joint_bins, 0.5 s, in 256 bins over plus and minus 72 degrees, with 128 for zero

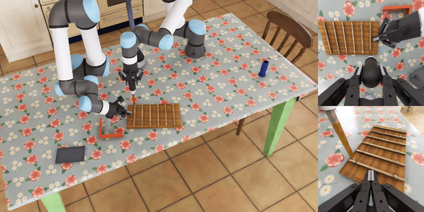R joints -22 10 143 128 42 59, 436 -238 805, 3 79 -62, 100 -4 0, 0. L joints 50 26 77 104 90 26, 391 -179 983, 2 -2 -100, -40 -91 1, 36. Camera 1603 -565 2151, -62 28 -73, 42 91 -1

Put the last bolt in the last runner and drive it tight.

129 132 130 137 129 131 0 128 128 129 129 128 128 81
